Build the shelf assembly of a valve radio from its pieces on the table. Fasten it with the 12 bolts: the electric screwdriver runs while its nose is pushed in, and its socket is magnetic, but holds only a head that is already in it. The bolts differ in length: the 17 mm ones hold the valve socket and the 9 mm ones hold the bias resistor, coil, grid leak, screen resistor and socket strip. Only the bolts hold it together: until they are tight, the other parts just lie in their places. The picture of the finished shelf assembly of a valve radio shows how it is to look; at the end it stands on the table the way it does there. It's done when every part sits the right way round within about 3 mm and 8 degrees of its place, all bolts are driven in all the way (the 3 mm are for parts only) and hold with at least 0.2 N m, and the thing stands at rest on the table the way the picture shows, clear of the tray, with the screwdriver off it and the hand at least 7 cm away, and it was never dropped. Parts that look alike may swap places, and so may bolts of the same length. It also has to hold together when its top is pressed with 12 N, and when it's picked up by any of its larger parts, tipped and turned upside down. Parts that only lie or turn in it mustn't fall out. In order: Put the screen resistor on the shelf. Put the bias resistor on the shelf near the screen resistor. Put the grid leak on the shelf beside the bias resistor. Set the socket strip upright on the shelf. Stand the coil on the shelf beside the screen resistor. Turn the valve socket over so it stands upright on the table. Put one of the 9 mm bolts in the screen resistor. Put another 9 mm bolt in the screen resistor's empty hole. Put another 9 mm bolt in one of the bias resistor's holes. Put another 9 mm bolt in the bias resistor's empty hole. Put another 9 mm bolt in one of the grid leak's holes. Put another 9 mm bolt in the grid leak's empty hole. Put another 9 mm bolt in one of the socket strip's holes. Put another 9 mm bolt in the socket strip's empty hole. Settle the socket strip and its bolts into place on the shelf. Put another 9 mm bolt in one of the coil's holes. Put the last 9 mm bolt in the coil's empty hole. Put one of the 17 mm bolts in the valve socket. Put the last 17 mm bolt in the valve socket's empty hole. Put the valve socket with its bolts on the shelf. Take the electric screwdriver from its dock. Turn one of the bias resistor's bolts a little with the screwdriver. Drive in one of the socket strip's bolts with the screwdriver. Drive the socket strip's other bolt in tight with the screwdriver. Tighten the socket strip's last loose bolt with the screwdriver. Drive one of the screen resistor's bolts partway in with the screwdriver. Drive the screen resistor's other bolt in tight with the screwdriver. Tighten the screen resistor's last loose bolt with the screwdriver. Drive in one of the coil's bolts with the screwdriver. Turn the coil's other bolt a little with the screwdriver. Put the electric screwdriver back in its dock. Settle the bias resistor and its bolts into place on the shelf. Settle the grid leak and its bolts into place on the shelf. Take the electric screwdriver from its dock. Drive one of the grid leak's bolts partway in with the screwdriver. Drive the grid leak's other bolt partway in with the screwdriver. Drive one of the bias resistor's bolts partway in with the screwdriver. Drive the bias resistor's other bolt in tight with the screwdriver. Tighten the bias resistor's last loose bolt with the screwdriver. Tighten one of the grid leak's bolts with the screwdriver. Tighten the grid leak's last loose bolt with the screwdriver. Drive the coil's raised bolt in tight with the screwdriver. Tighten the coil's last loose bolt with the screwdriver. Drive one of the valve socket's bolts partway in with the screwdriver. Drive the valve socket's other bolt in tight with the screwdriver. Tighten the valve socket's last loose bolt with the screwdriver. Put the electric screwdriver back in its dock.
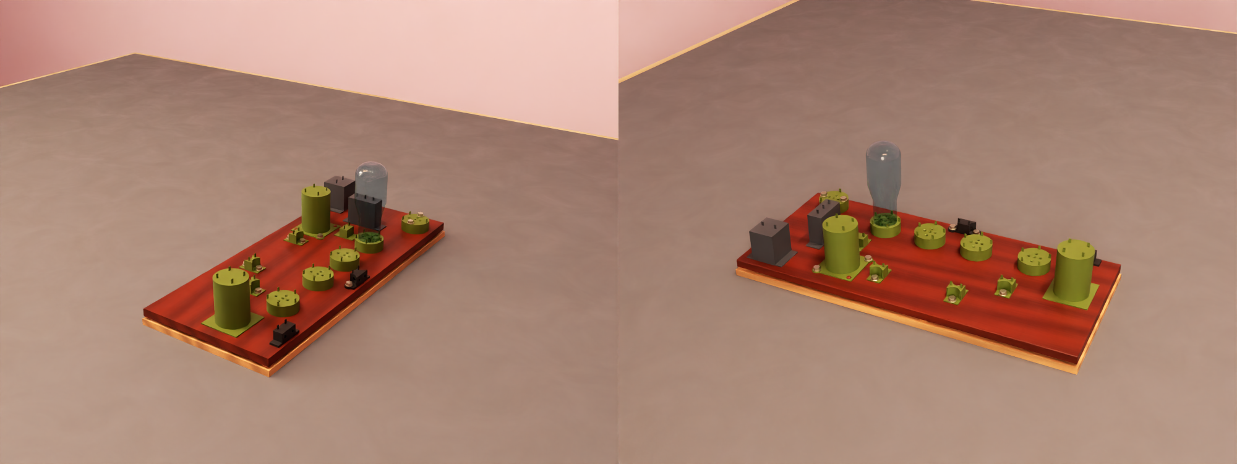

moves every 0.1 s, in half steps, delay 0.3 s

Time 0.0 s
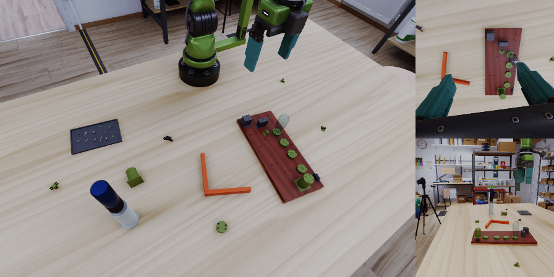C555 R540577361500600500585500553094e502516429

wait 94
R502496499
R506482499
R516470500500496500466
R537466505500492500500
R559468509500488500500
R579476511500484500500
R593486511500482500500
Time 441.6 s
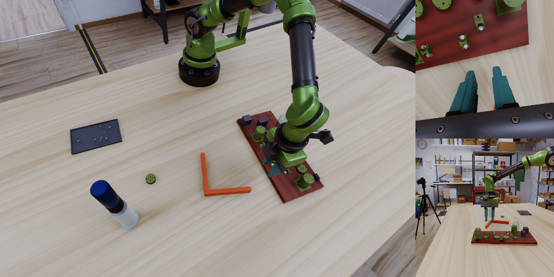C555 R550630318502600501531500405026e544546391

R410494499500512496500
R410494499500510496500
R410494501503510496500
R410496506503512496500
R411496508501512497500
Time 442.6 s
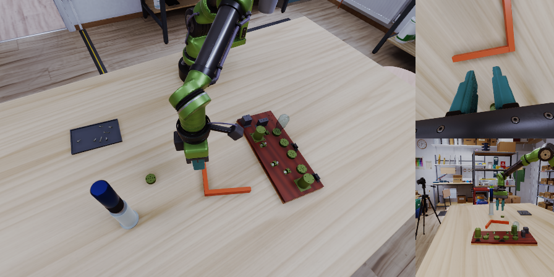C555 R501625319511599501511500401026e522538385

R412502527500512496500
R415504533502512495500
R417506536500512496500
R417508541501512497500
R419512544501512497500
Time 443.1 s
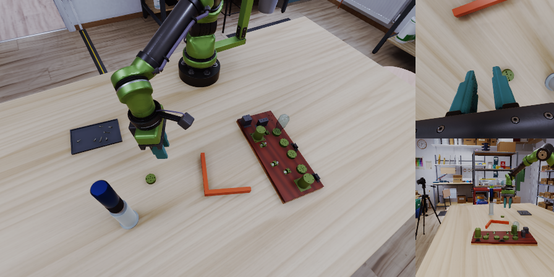C555 R477626326515599500500500400026e512536383

R420514546500512496500
R426518547500512496500
R431524549500512496500
R434528550500512496500
R435530552498512496500
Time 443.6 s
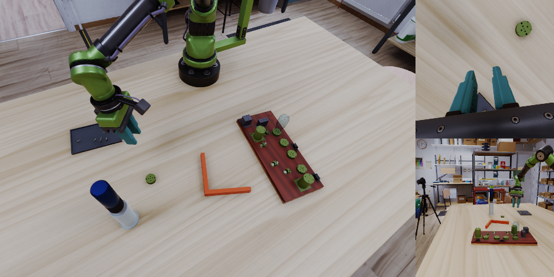C555 R455628338519598498488500401026e500536382

R441530550499510498500
R453530544501508497500
R464530534501506497500
R473528526499504498500
R482522517500504500500
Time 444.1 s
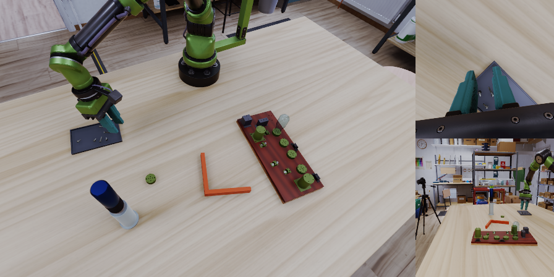C555 R438636352522597495478500402026e487539380

R490516510
R496510502
R498504501
hold
hold
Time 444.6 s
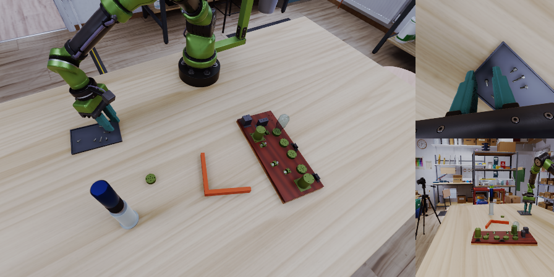C555 R433642357523597494475500403026e480542379

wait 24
R500500500500500500484
hold
hold
hold
hold
R502502499500498500500
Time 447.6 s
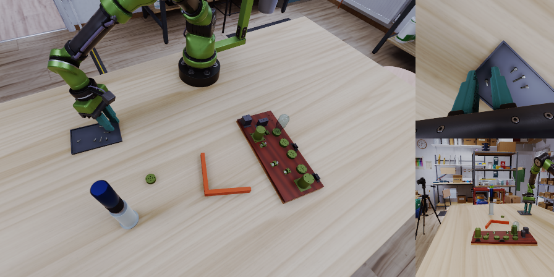C555 R432643357523597494475500403015e480542379

R502506499500496500500
R502510499500496500500
R500510500
R500510500
R500508500500500500490
hold
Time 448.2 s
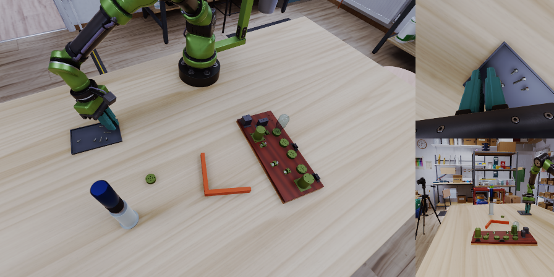C555 R433644357523597495477500403010e480543378

hold
R500500500
hold
hold
hold
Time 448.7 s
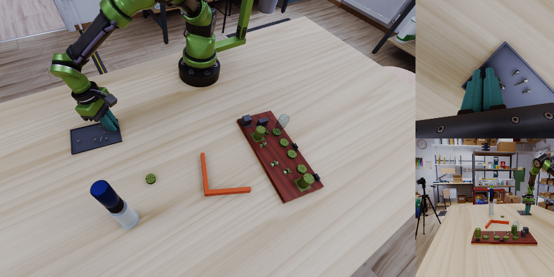C555 R433645357523597495477500403006e480544378

hold
hold
Re487490514
hold
hold
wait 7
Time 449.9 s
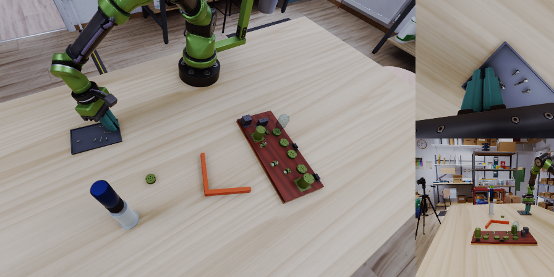C555 R433645357523597495477500403006e478542380

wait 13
R503492496499502498500
R508480493497504495500
R519470485496508489500
R534466475496512480500
R548468462491518471500
R556470453487524464500
R561476449483526461500
R562484446482526462500
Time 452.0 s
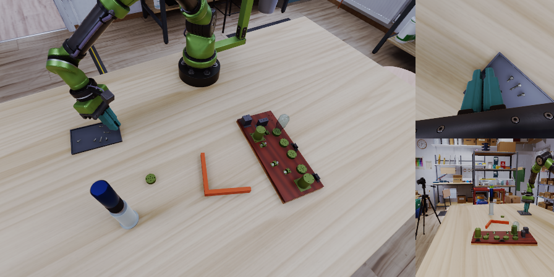C555 R437640353531595491471500404006e478540382

R562488446480528463500
R562490446480528463500
R560494447476528465500
R559496445475526466500
R558496443474526469500e506520478
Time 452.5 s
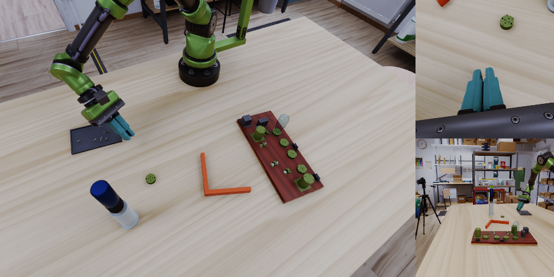C555 R453634339556576466449499414006e475540383

R556498444472526470500e515526469
R551504452472524474500
R541510462475522479500
R529512470482518485500
R522514479487512489500
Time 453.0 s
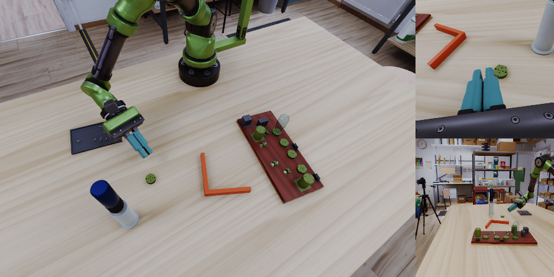C555 R469633324563545437429500430006e476544379

R516514487492506493500
R508512493495504496500
R503508496
hold
hold
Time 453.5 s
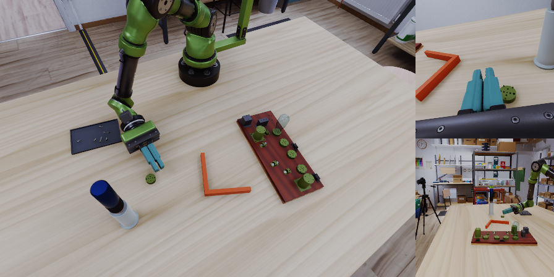C555 R477636316558526422420500440006e474551374

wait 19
R497500499
R490504494
R485506490
R483506489
R484506491
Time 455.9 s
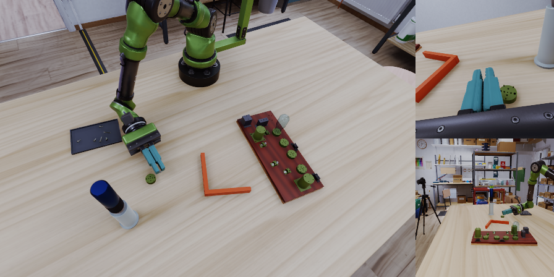C555 R477637316557525422419500441006e474552374

R489506492
R495508496
R499506498
R500504500
R500506500
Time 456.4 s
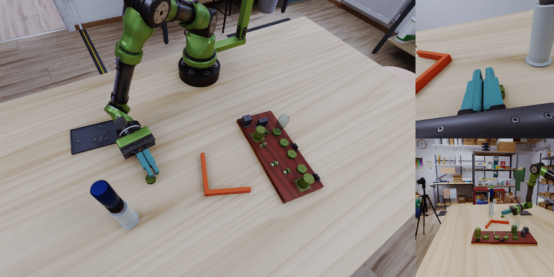C555 R473639313557525422419500441006e472555373

hold
hold
R500502500
hold
hold
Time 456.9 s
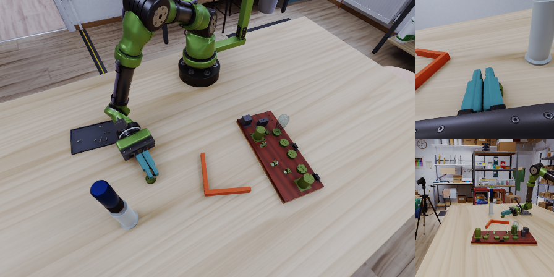C555 R473640313557525422419500441006e471556372

Re489498506
R500500500498500501514
R500498500498500501504
R500496500500500500518
R500490500
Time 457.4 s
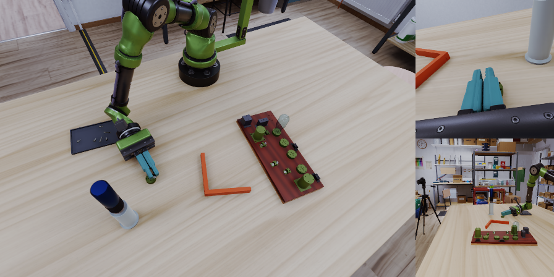C555 R473641313557525422419500441006e471556372

R500490500
R500494500
hold
hold
hold
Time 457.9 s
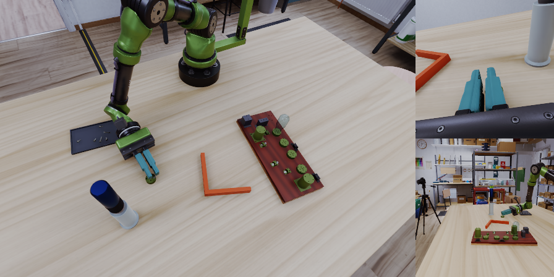C555 R473639313557524422419500441010e470555373

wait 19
R500496500504500503500
R502488499510498506500e528480501
R504488498521496514500
R504494498531494524500
R503500501540492531500
R501502502545492537500
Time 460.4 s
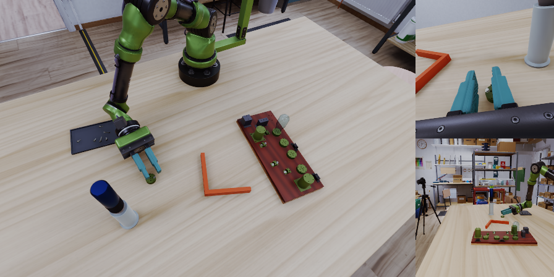C555 R473638313557528423420500441024e473553373

R497506504548492542500
R496508505548492542500
R496508505548492542500
R496506505549492544500
R496506505547494545500e580530484
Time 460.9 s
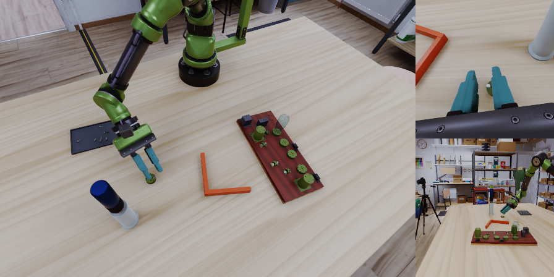C555 R474638314547569446424500435024e492542376

R494504506546494546500
R492504507546492546500
R492504507544492547500
R494502506540492544500
R494500506534494538500
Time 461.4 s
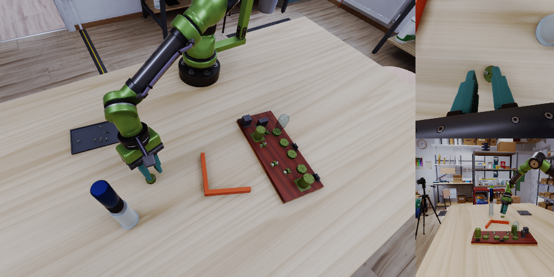C555 R472639315514598486429500429024e512547373

R493502504528494530500
R496504502522496524500
R498508501516498516500
R497510499508498510500
R497508499
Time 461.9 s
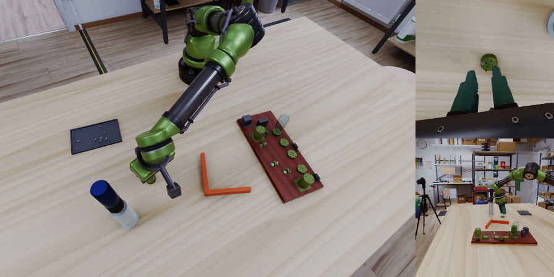C555 R470639316477595521434500425024e523562367

hold
R500502500500500500500
hold
hold
hold
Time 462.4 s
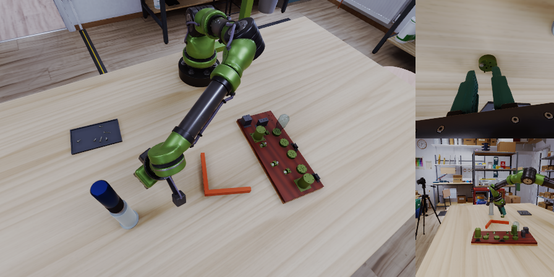C555 R470641316468591527435500424024e525567366

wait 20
R500500500500500500486
hold
hold
hold
hold
hold
R501500502
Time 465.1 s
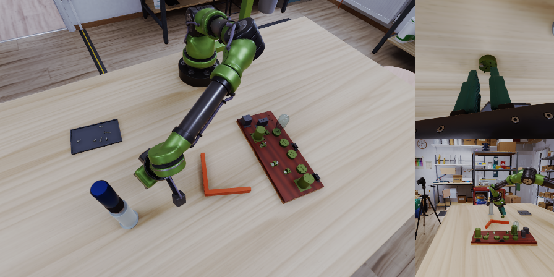C555 R470641316468591527435500424012e525568366

R504504503503500501500
R503506501
R500508500
R500506500
R500506500
R500504500500500500496
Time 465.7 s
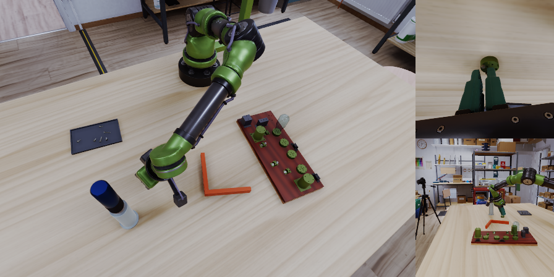C555 R470642316468590528435501424010e525568365

hold
hold
hold
hold
hold
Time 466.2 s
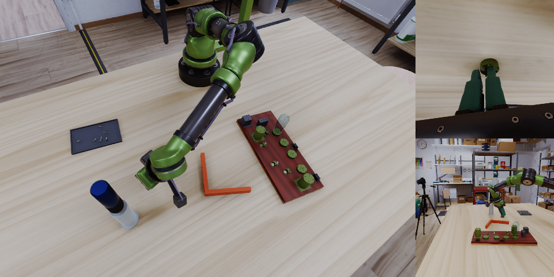C555 R470643316468590528435501424010e525569365

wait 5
Re488482502
hold
R500496500
R500490500
R500482500
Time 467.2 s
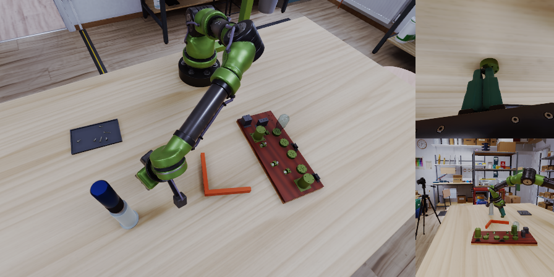C555 R470643316468590528435501424005e524567365

R500482500
R500488500
R500496500
hold
hold
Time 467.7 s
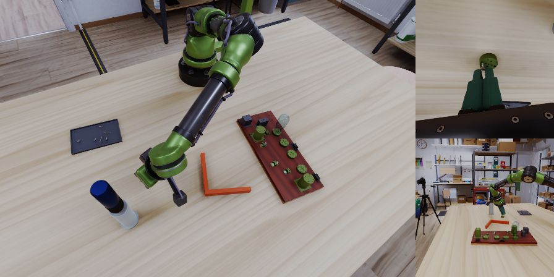C555 R470640316468590528435501424005e523565366

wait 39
R507492501500498500500
R516480500500494500500
R533470502500490500500
R550464504501484502500
R565464506501478502500
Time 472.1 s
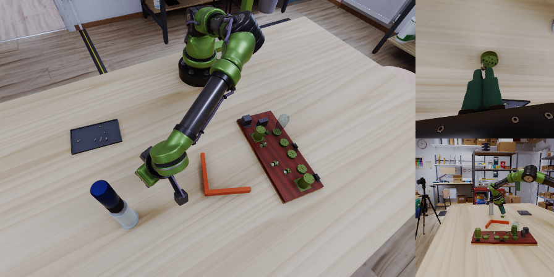C555 R471638317467590528436501423005e524564366

R577468508501474502500
R586474508501472502500
R590480506501472502500
R590486506501472502500
R591490507501470502500
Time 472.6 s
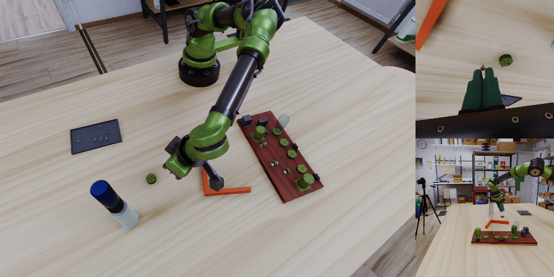C555 R488629318462590521452500412005e533557375

R593494508501470502500
R596496509501472502500
R595498507501472502500
R594500506501470502500
R593502504499470503500
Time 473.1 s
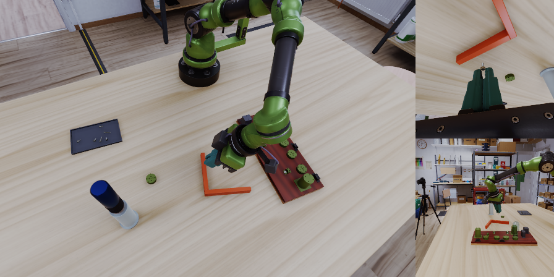C555 R513626320455589510478500402005e545552387

R592502502499470503500
R592504507501470502500
R594506510501470502500
R593512508499472503500
R592518507499472503500
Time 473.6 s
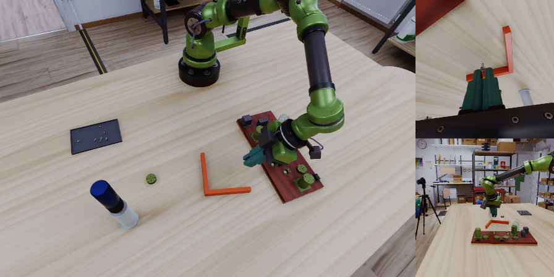C555 R538626321452588497506500400005e554553396

R583522505498474501500
R569526506500478500500
R552526503500484500500
R539524501500488500500
R526520502
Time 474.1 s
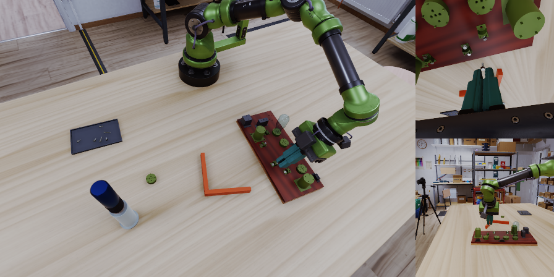C555 R562631323453587484531500405005e560559401

R513516502499496498500
R504510500
hold
hold
hold
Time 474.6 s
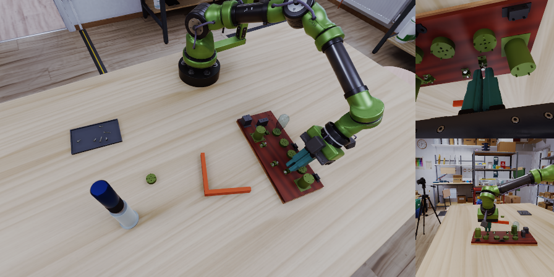C555 R570636323454587480539500408005e563564401

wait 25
R499504503499502503500
R499508503
R500510500
R500508500
R500506500
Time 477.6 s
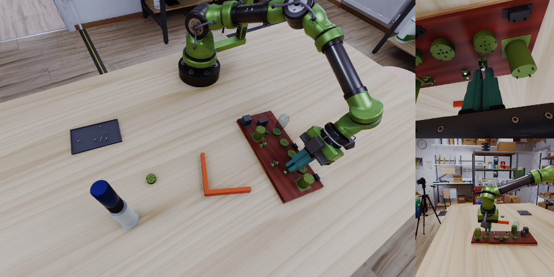C555 R570637323453586481538500408005e563564401

R500504500
R500504500
hold
hold
hold
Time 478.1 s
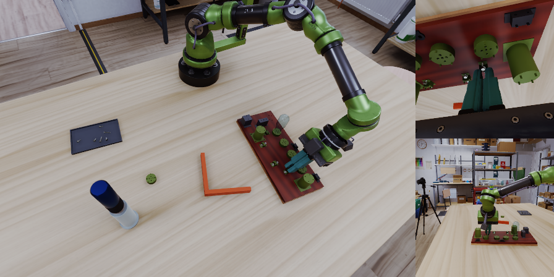C555 R570639323453586480538500408005e564565401

hold
hold
hold
hold
hold
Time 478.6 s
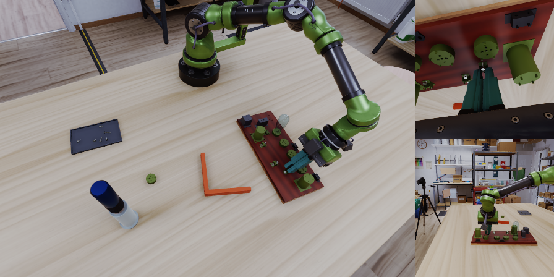C555 R570639323453586480538500408005e564565401

R503500501
hold
R500500500500500500505
hold
hold
hold
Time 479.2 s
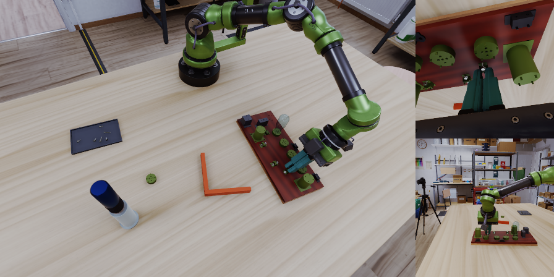C555 R570639323453586481538500408005e564566401

hold
R500498500
R500496500
R500496500
hold
R500494500
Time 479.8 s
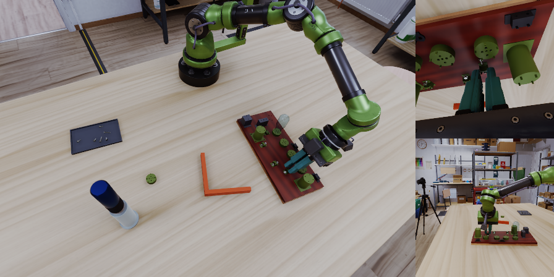C555 R570639323453586481538500408010e564565401

R500488500
R500488500
hold
hold
hold
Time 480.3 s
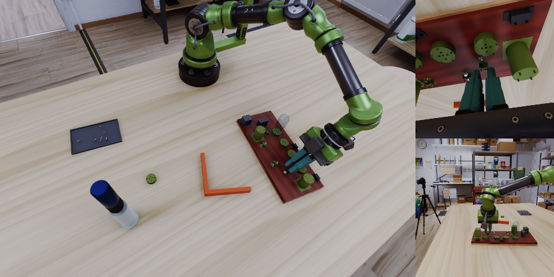C555 R570637323453586481538500408010e563565401

Re492494490
hold
hold
hold
hold
hold
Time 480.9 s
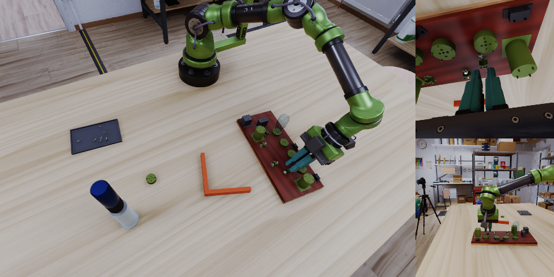C555 R570636323453586481538500408010e563564401

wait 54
R500500500500500500504
R503502501498500501500
R508504502494500501500
R512506505491500500500
R512508505491498500500
R509506504
hold
hold
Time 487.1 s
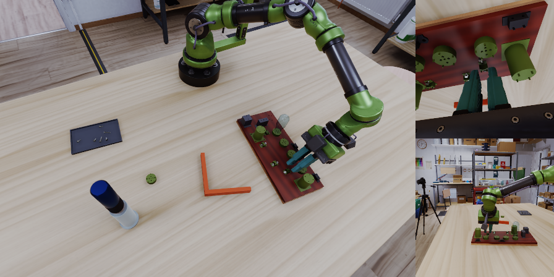C555 R572637324453585477538496408014e564564403

hold
hold
Re496496497
hold
hold
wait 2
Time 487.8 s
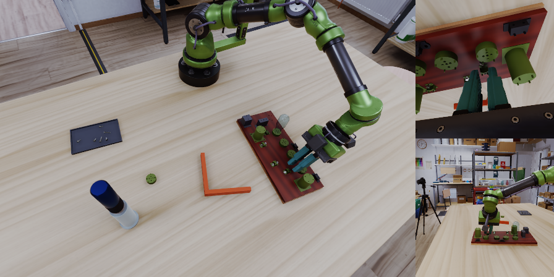C555 R573638324453585475539495408014e565564404

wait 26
R500500500498500501497
hold
R500502500500500500507
R498506501
R498510501500502500500
R500510500
R500510500
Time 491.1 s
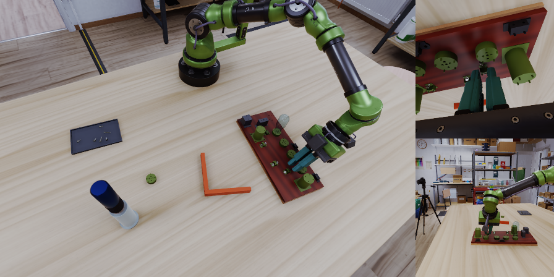C555 R573638324453584475539494408011e565564404

R500510500
R500508500500500500489
R500504500
hold
hold
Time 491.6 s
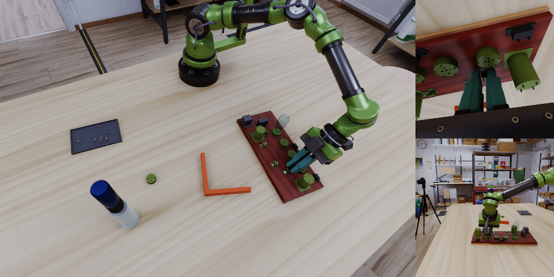C555 R572641325453584475538494408011e565566404

hold
hold
hold
hold
hold
hold
